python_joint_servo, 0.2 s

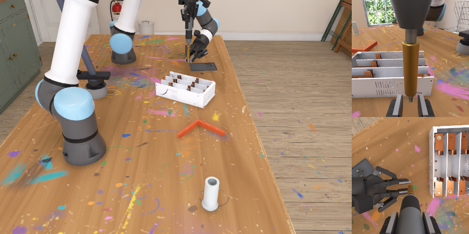R joints 45 26 66 93 89 75, 442 159 1054, -1 1 -100, -50 -87 -1, 32. L joints -10 21 113 76 45 24, 453 183 871, -47 -80 -38, -87 50 1, 20. Camera 396 -1185 1437, -1 83 -56, 100 1 0
right.servo_j([0.788, 0.451, 1.153, 1.618, 1.553, 1.310])
right.gripper.move(0.032)
left.servo_j([-0.180, 0.373, 1.966, 1.326, 0.788, 0.423])
left.gripper.move(0.020)

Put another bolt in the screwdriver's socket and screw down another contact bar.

right.servo_j([0.787, 0.430, 1.163, 1.607, 1.552, 1.310])
right.gripper.move(0.022)
left.servo_j([-0.202, 0.376, 1.941, 1.294, 0.808, 0.397])
